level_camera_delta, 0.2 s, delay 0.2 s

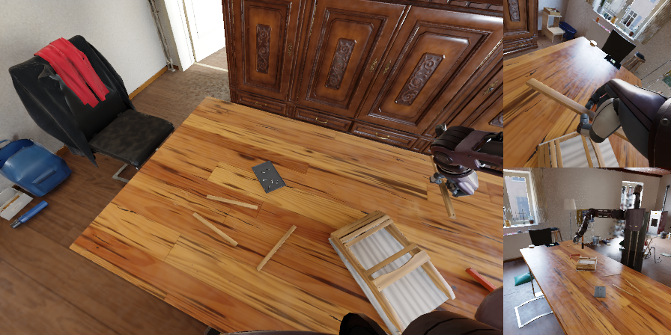R 509 504 318, 2 98 20, 95 5 -32, 4, tips 15 27 90, 15 49 92, 6 38 53, -8 36 47, -18 35 43. Base. Head -4 53. Camera 801, 0 80 60, 100 0 0

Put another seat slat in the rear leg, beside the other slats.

R482517489495453523496t500507497i501493497m500500500r500500501l500500500 B500500500
